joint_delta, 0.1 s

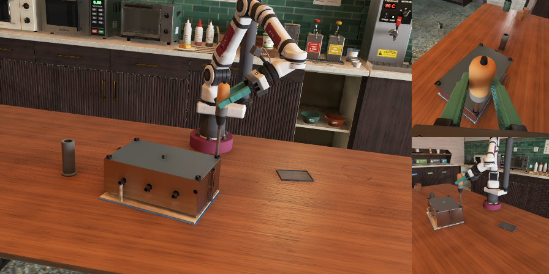R joints -38 26 96 -86 105 -88, 392 63 1051, 29 -79 -54, -94 -35 1, 35. Camera 1500 181 1355, -93 -13 -35, -16 98 8

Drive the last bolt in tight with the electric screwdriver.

R497500504499495514490
